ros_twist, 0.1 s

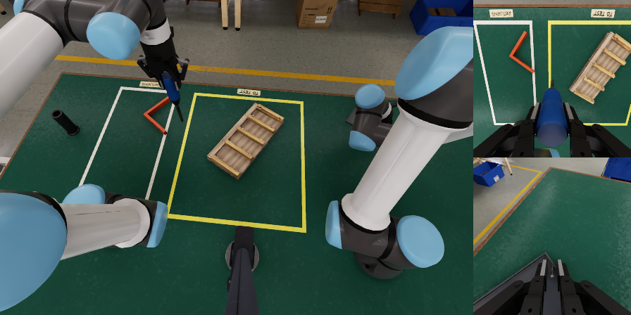R 536 -507 48, 25 -62 -74, -92 -38 0, 14. L 409 251 309, 1 0 -100, 0 -100 0, 35. Camera -96 7 845, 47 5 -88, 11 -99 0

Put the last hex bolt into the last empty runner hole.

right_twist: {linear: {x: -0.008, y: 0.026, z: -0.029}, angular: {x: 0.00, y: 0.00, z: 0.00}}
right_gripper: {position: 0.014}
left_twist: {linear: {x: 0.000, y: 0.000, z: 0.000}, angular: {x: 0.00, y: 0.00, z: 0.00}}
left_gripper: {position: 0.020}
